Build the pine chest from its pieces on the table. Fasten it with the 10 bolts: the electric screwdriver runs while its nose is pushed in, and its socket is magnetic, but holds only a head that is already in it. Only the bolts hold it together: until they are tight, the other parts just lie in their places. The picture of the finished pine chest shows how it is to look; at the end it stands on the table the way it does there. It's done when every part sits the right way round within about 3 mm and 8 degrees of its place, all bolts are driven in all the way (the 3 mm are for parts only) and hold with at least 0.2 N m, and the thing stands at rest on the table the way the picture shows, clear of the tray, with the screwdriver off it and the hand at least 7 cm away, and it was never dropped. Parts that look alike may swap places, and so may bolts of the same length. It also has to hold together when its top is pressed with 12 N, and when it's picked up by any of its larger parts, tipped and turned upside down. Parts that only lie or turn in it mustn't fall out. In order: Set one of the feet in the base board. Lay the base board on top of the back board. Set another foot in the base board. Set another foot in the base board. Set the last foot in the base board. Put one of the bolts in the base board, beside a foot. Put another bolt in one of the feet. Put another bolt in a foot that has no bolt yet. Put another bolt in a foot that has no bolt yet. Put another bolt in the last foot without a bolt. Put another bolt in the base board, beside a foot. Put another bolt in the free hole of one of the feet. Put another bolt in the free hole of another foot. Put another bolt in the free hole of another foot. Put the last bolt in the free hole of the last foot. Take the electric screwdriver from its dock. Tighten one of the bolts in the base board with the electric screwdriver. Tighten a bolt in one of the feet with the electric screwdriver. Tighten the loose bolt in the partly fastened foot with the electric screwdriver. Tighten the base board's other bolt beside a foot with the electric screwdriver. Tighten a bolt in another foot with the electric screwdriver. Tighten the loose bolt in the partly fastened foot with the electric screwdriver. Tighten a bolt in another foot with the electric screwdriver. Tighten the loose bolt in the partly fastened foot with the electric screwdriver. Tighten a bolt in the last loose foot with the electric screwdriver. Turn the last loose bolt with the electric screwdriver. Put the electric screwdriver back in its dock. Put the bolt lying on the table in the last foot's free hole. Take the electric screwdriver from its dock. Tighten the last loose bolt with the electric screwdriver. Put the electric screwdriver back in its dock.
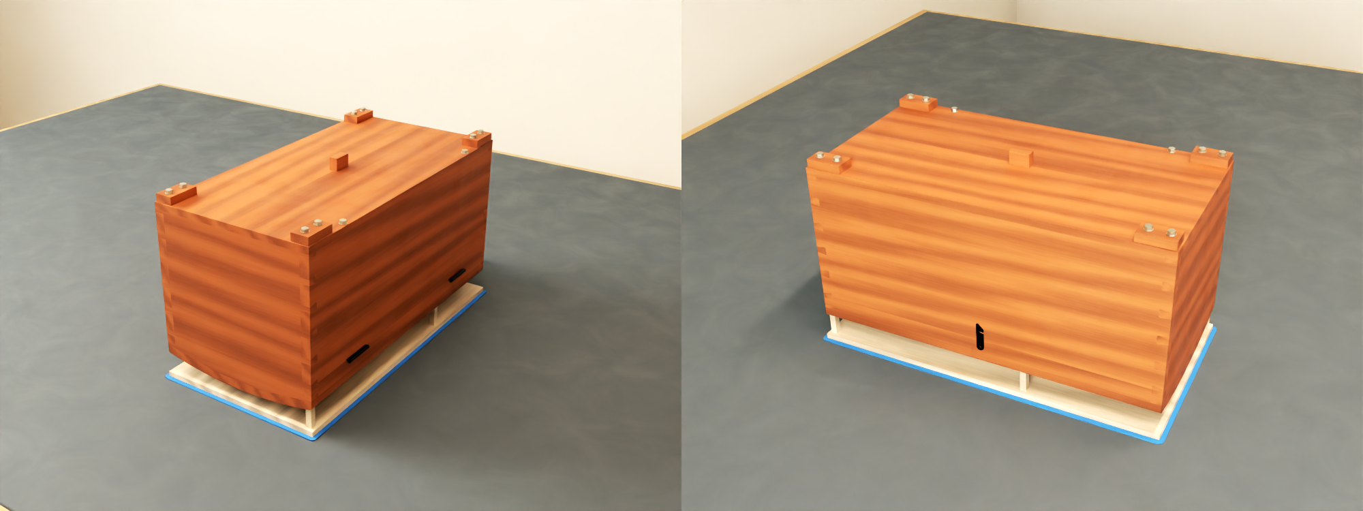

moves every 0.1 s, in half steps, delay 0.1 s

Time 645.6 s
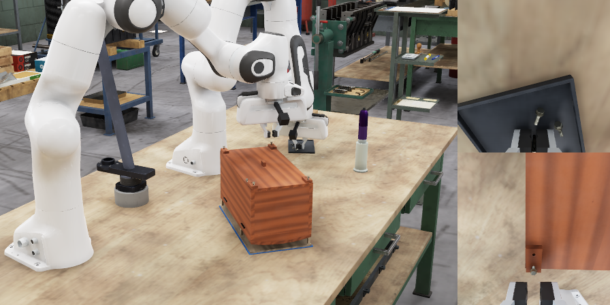C519 R530640700499600500404500471011e440541638 L564690825500600499406500535002e524541798

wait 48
R500500500500498500500
R503498500500492500500 L500496500
R504494499500484500500 L500492500500502500500
R509488498500472500500 L500482500500508500500e482488495
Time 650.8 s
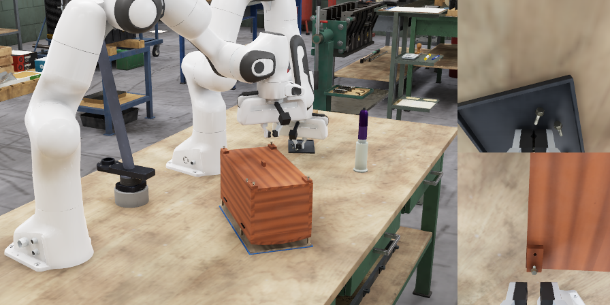C519 R531640700499600500406499466011e441541638 L564689825500600499407500536002e524540798

R513482497500458500500 L499472499500514500500
R520476493500442500500 L502458496501524499500
R532470488500430500500 L505446490501538499500
R543464486500420500500 L511432485501552499500
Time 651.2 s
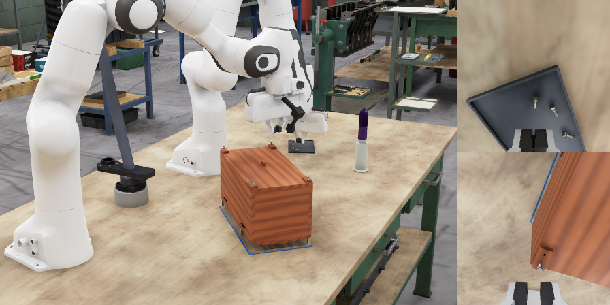C519 R535635699499600500428499431011e442542636 L565681824501600500415500552002e516535794

R552460483500414500500 L514422477501564499500
R559462479500412500500 L519416464501574499500
R565464477501412499500 L523416453503580497500
R569468476501412499500 L526418442503582495500
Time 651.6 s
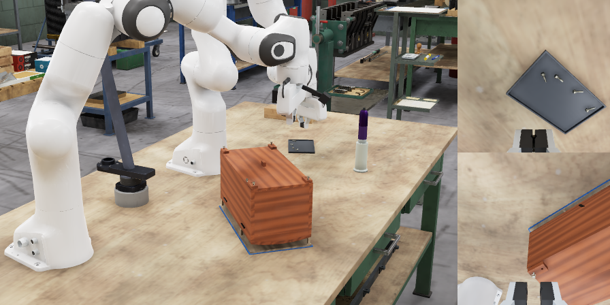C519 R547627694500600500485500401011e448545634 L568664816503600502453500588002e499528782

R572472476500412500500 L529422434502582493500
R572480476500412500500 L534430424500582492500
R568488477500412500500 L536438417499578490500
R561498478501414499500 L535446410497574487500
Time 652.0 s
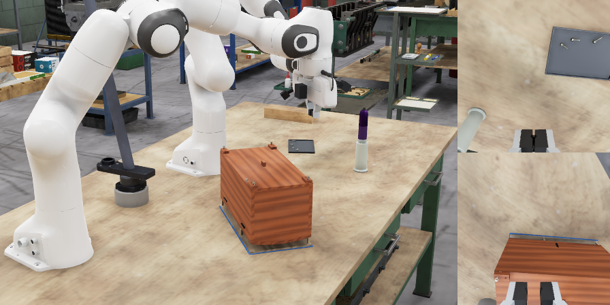C519 R562622689499600500549500413011e458554632 L575649801510600499511500599002e484526774

R552508483501420499500 L534452406495572486500
R541516485500432500500 L533458401492570485500
R529518490499444499500 L532462397490566485500e478502509
R520516493500460497500 L528468393487562485500
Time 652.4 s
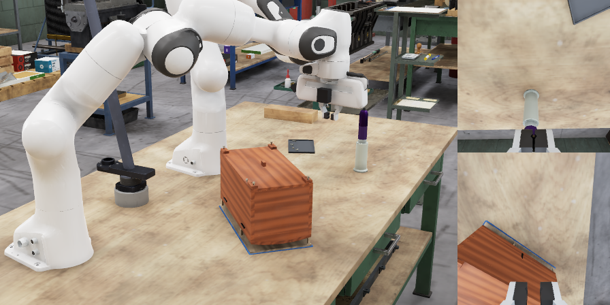C519 R571625685500600500586500450011e464563632 L581640781517598488559500581002e476526774

R513516497501474499500 L526472391484560485500
R507512499500486500500 L523478391481558488500
R501508499500494500500 L521482391479558489500
L518484391477556489500
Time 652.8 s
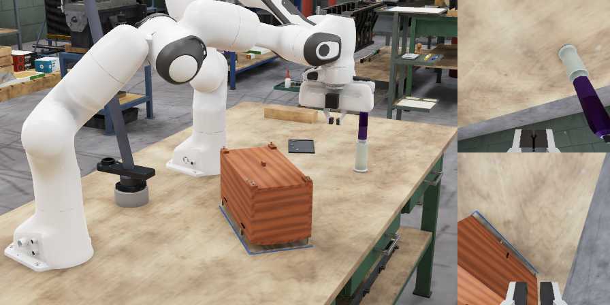C519 R573627685500600500593500462011e466565632 L586635758517594469588500548002e478526778

L514486389474552491500
L509490387471550494500
L505492386468550494500
L502496385465548497500
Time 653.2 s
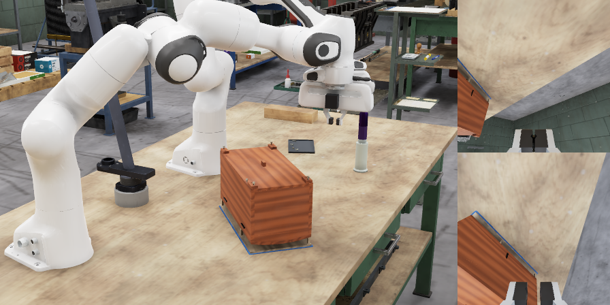C519 R573627685500600500592500462011e466565631 L588632734505585447599500511002e487526778

L497500385460546501500
L488506387457546506500
L480508390454544509500
L474510395448540514500
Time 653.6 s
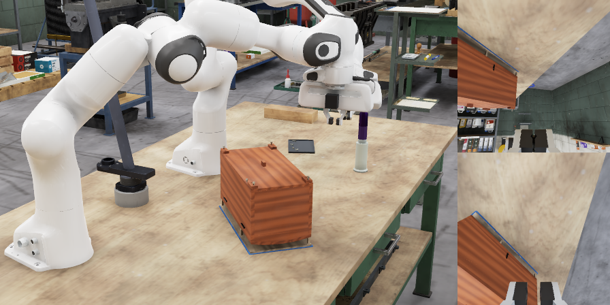C519 R573627685500600500592500462011e466565631 L585633711482566427597501476002e501528770

L467512403445536517500
L465514416448530520500
L467512427453522523500
L469510442460516522500
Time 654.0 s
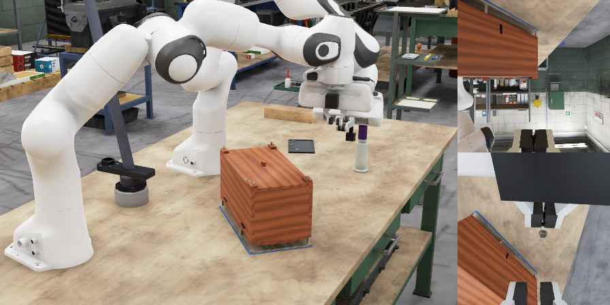C519 R573627685500600500592500462011e466565631 L578635692457533416589500454002e517534760

L473510457469512517500
L480508472481506512500
L490506482490502509500
L495504491
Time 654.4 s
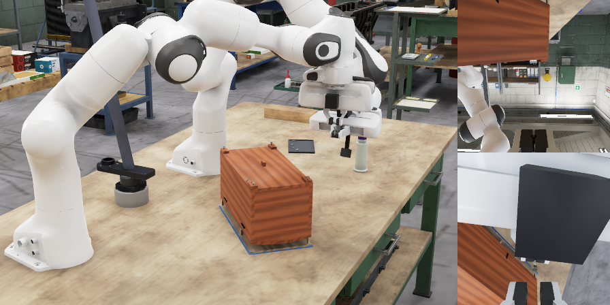C519 R573627685500600500592500462011e466565631 L573636685450516415586500449002e524539757

L498502494
hold
L499500499
hold
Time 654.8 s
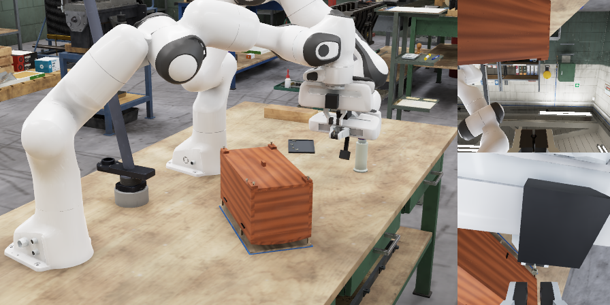C519 R573627685500600500592500462011e466565631 L573636685450515415586500449002e524539756

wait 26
R501502499
R501506499
R500512497
R497518497
R497520497
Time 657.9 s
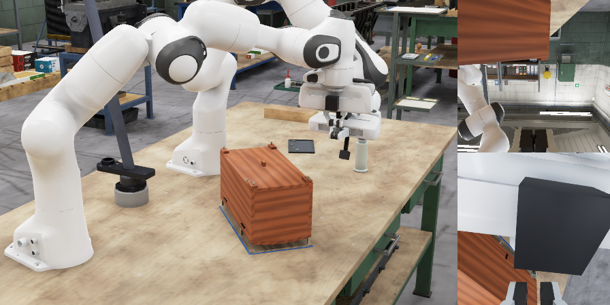C519 R573630685500600500592500462011e466565631 L573636685450515415586500449002e524539756

R499518499
R500512500
R501508499
hold
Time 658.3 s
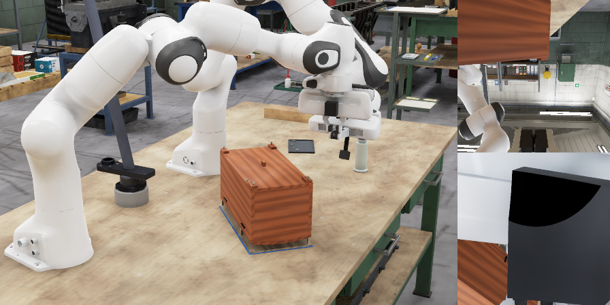C519 R573632684500600500592500462011e466565631 L573636685450515415586500449002e524539756

R500502500
hold
hold
R500500500500500500489
hold
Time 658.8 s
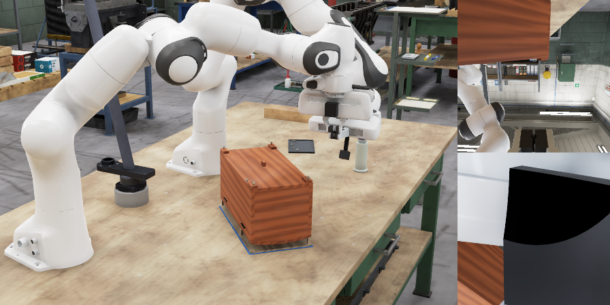C519 R573633684500600500592500462011e466565631 L573636685450515415586500449002e524539756

hold
hold
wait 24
L500500500500500500515
L500500500500500500508
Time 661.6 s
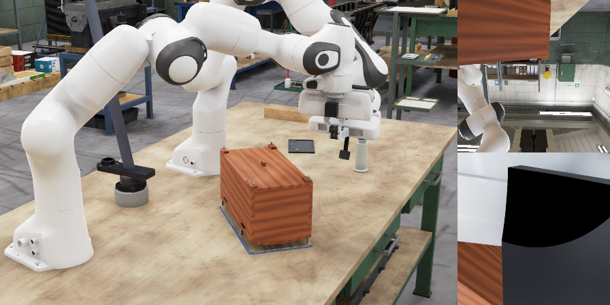C519 R573633684500600500592500462006e466565631 L573636685450515415586500449002e524539756

hold
hold
hold
L503500503
L504500507
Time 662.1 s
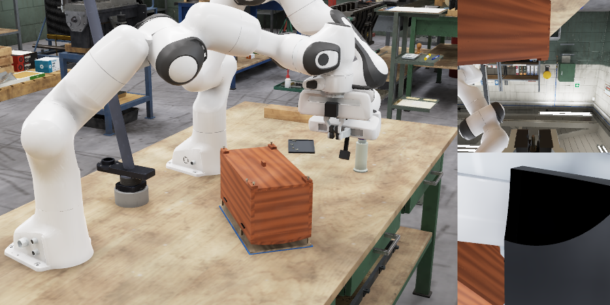C519 R572633684500600500592500462006e466565631 L573636685450515415586500449009e524539756

R499498499 L506500516501500499500
L508498525503500497503
R493496495500506500500 L509498540509500495503
R483496493500512500500 L507498553516502491503
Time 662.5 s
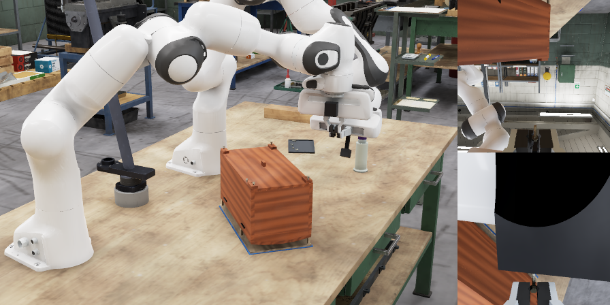C519 R572632684500600500592500460006e466564630 L574636690450519415586500449012e523538758

R469496495500522500500 L503500570521502487496
R453498496500532500500 L499502584525502486500
R434500495500546500500e456442480 L496506597531500483500
R418502492500556500500 L491510601531502481504
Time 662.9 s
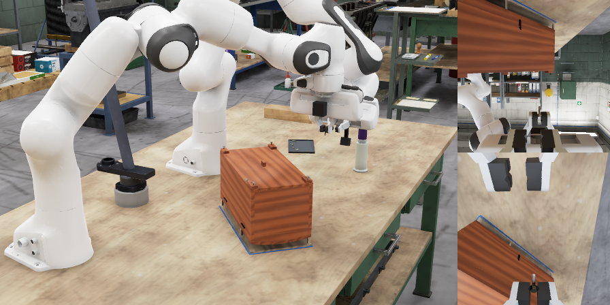C519 R562632683501600500579499439006e459554627 L574636707452538421586501449006e515533765

R403506493501564501500 L487516605531504481500
R393506494500570503500 L485522607531504483500
R391506492499574501500 L487526608528502483500
R388506495500574503500 L487530608526502485500
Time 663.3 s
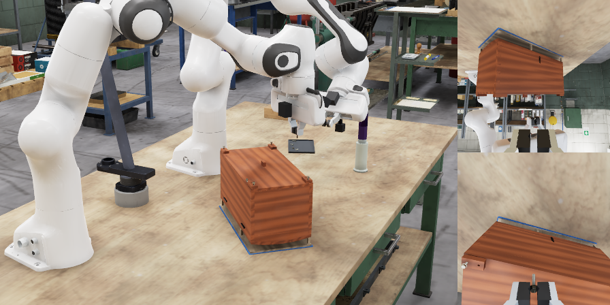C519 R541633682501600500539499408006e443540626 L572641730458559431585500448006e506529772

R390506496501576501500 L485532607526502485500
R393506497500576500500 L485532607526502485500
R395510497499578501500 L488534607525502486500
R403512496500580503500 L488536607525502486500
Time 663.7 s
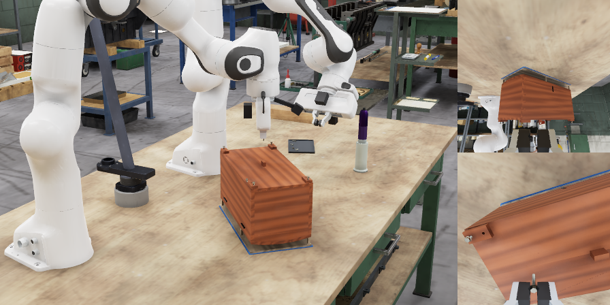C519 R518635681501600500482500402006e425531627 L569647753464574443585500447006e500527777

R414516496500582503500 L487538605525502486500
R425518500500580503500 L485538604524502484500
R442520501500572503500 L485542604525502486500
R459520502501560501500 L487544605525502486500
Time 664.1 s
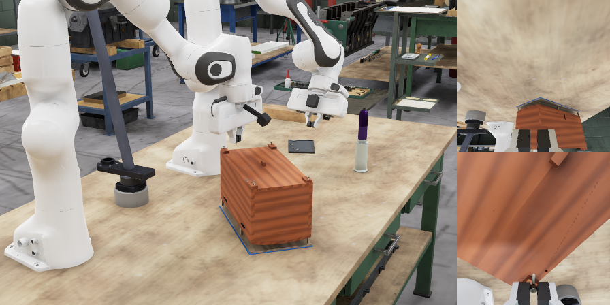C519 R502639680500600500430500429006e414528627 L566656775472586456584500446006e497527780

R473520500500546500500 L487546605525502486500
R485518498500534500500 L488548604526502485500
R493512498499522501500 L488552601528500483500
R497510500500510503500 L489556598529500482500
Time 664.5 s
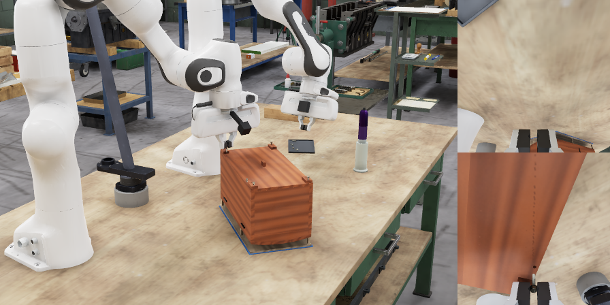C519 R498643680500600500413500450006e413528628 L564665797482594472583500445006e501528782

R499508501500502500500 L488558591529502482500
R500506500 L492558582529502482500
L493554568525502483500
L494548553522500486500
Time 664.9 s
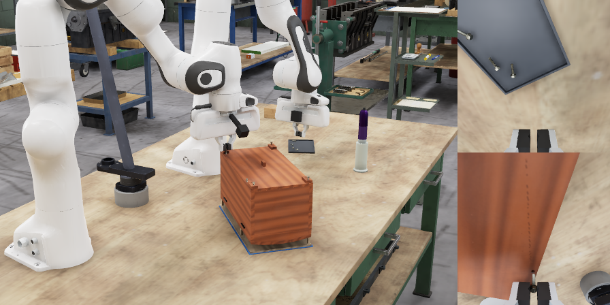C519 R498644680500600500413500451006e414528628 L562677814494599490583499444006e513532782

R500500500500502500500 L495538539518500490500
L496530525513500494500
L499518514509500498500
L501510504504500499500
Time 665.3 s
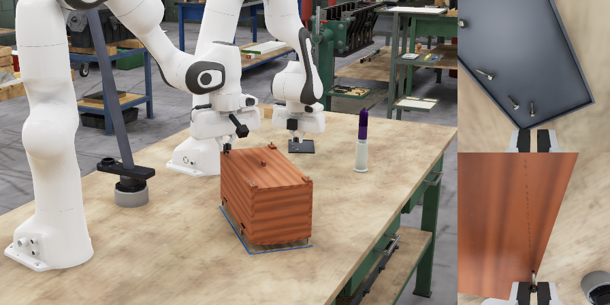C519 R498644680500600500412500452006e414528628 L561683820499600499583500444006e522536783

hold
hold
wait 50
L500502500
L501504501
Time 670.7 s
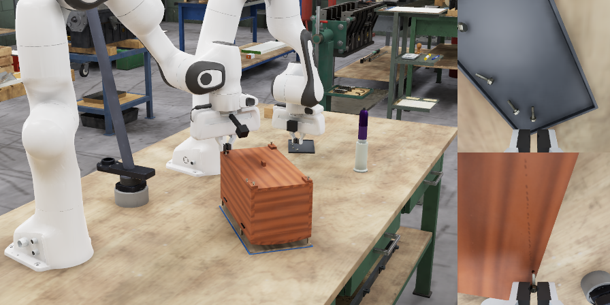C519 R498644680500600500412500452006e414528628 L561683820500600500583500444006e523536783

L501508504500498500500
R501502501 L504514507
R501504501 L505520509500496500500
R500506500 L506520510
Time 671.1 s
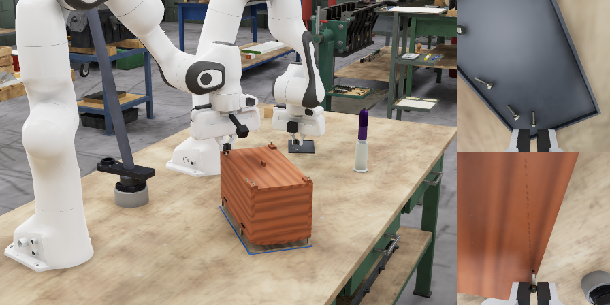C519 R498644681500600500412500452006e415528628 L562686821500600500583500445006e526538784

R500504500 L504518507
R500506500 L503514503
R500506500 L501510501
R500506500
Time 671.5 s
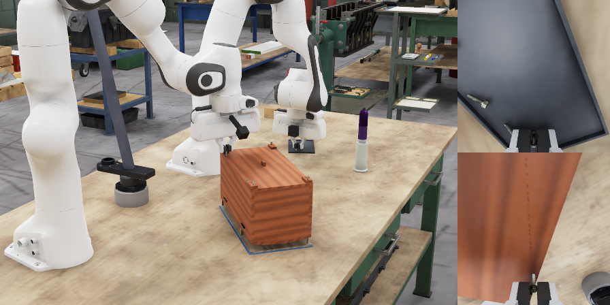C519 R498645681500600500412500452006e415528628 L563689822500600500584500445006e529541787

L500502500
hold
R499506499
hold
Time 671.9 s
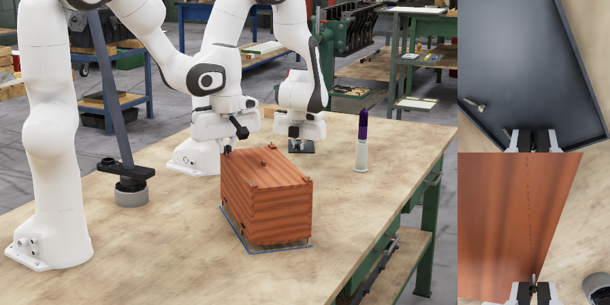C519 R498645681500600500412500452006e415528628 L563690822500600500584500446006e530541787

hold
hold
hold
hold
hold
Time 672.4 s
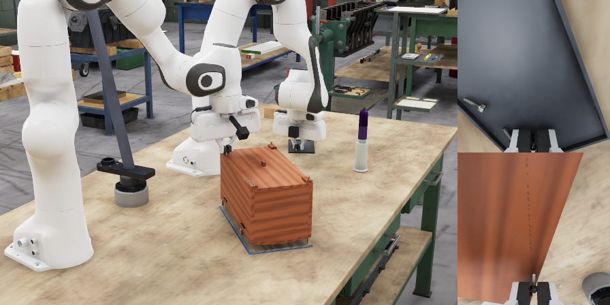C519 R498645681500600500412500452006e415528628 L563690822500600500584500446006e530541787

hold
R499504499
R497502500
R499498501 L500502500
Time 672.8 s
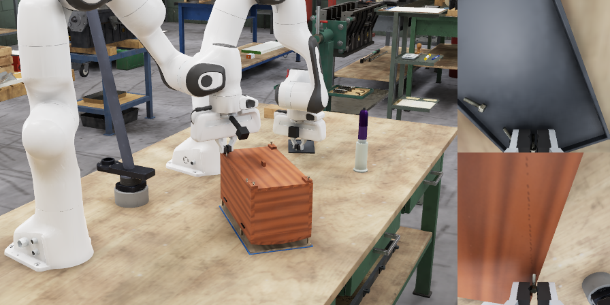C519 R498645681500600500412500452006e415528628 L563690822500600500584500446006e530541787

R500492500 L500502500500498500494
R501490501
R500492500
R500498500
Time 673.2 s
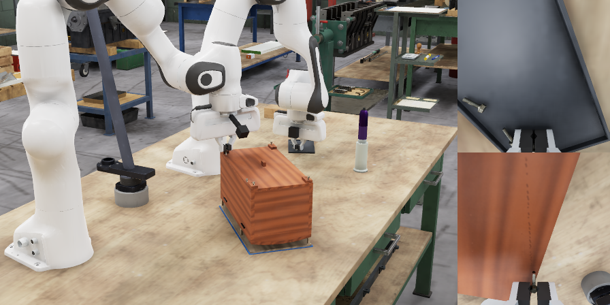C519 R498644681500600500412500452006e414528628 L563690822500600500584500446002e530541787

hold
hold
hold
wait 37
L500496500
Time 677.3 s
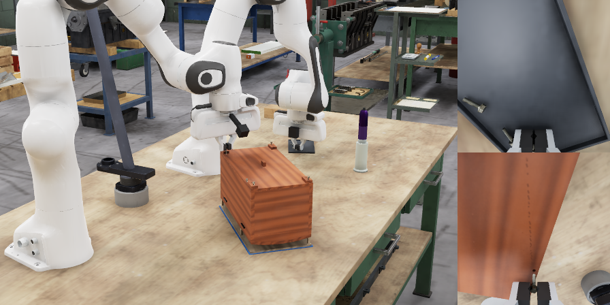C519 R498644681500600500412500452006e414528628 L563690822500600500584500446002e530541787

R500502500 L501492499
R500502500501500499500 L500486494497500503500
R500504500 L501480489491500505500
R500504500501500499500 L501468477485500508500
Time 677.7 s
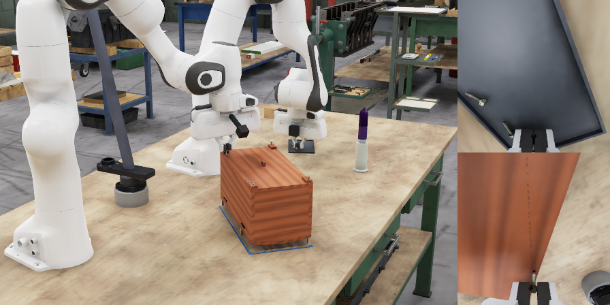C519 R498644681501600500412501452006e414528628 L563687821498600497584500446002e527539785

R500506500501500499500 L502458466481500512500
R500506500 L501450451476500516500
R500506500 L502444436472500517500
R500506500 L505438421471500518500
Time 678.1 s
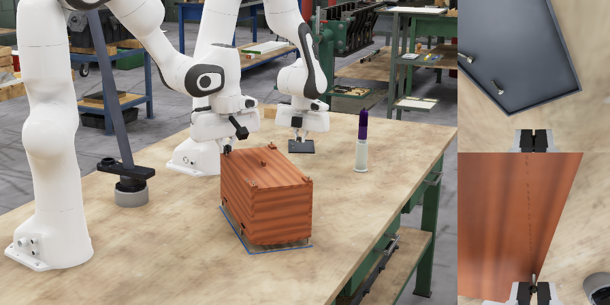C519 R498645681501600501412501452006e415528628 L563678811488598481585500447002e515533782

R500504500 L507436411471500518500
L510438406472500517500
L511438404474500515500
L511440402475500514500
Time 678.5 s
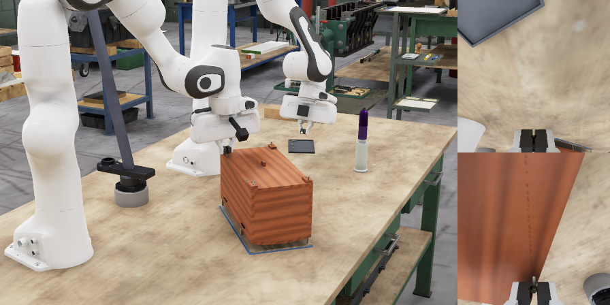C519 R498646681501600501412501452006e415529628 L565665792477590464585501447002e504529781

L512442399475498514500
L512446396477500513500
L512446396477500513500
L510446397479500513500
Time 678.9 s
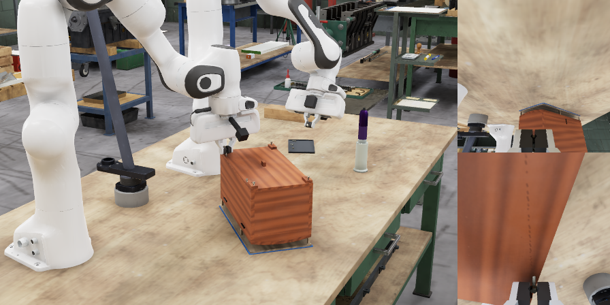C519 R498646681501600501412501452006e415529628 L567653770469581450585501447002e499527779

L510448397478498511500
L512452396478498511500
L512454393478500511500
L512456390477500513500
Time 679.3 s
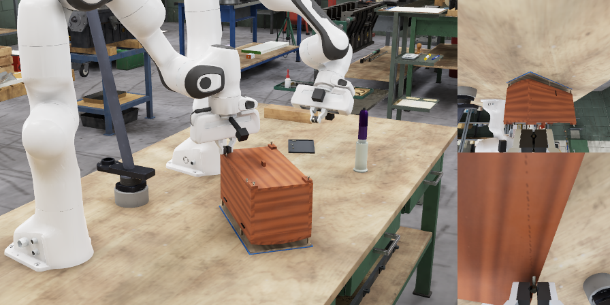C519 R498646681501600501412502452006e415529628 L569643749462570440585501448002e498527777

L512460390477498513500
L511464389477498513500
L512466387477498513500
L512472387474498513500
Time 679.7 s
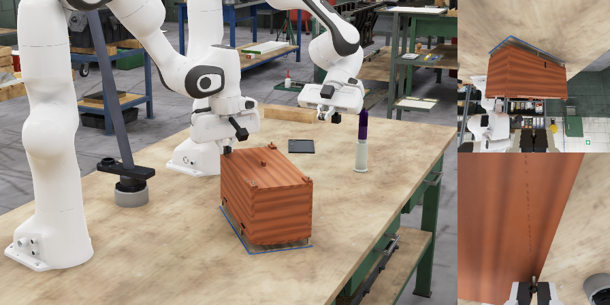C519 R498646681501600501412502452006e415529628 L571635726457556430585501448002e502528773

L511480389472498514500
L512490390469498517500
L512498393469498517500
L509510401471498518500
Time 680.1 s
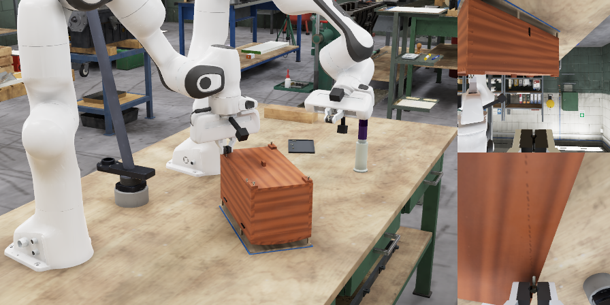C519 R498646681501600501412502452006e415529628 L573632703451536421585500448002e512532766

L506514414474498515500
L503518431477496513500
L500516446481496509500
L499516463487498506500
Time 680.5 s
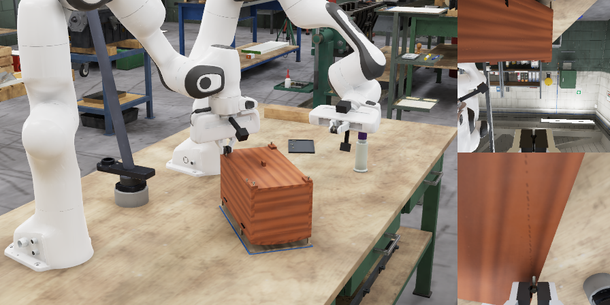C519 R498646681501600501412502452006e415528628 L573635688450519416586500449002e522537759

L498510477493498504500
L498506489
L498502494
hold
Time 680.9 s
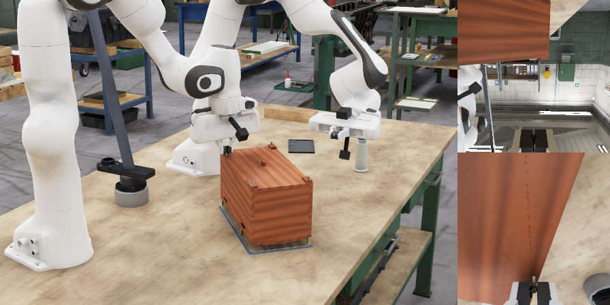C519 R498646681501600501412502452006e415529628 L573636685450515415586500449002e524539758

hold
hold
L500500500
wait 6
R500502500
hold
R500504500
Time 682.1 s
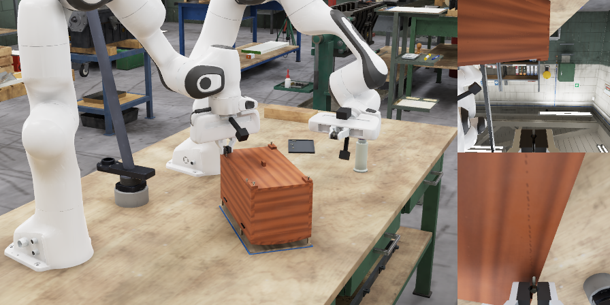C519 R498646681501600501412502452006e415529628 L573636685450515415586500449002e524539758

R500504500
R500506500
R500504500
R500504500
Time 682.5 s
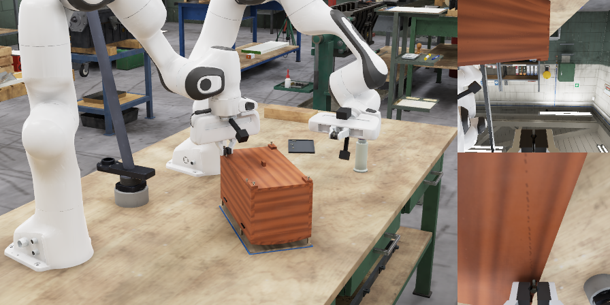C519 R498647681501600501412502452006e416529628 L573636685450515415586500449002e524539758

hold
R499502501
hold
R499502499
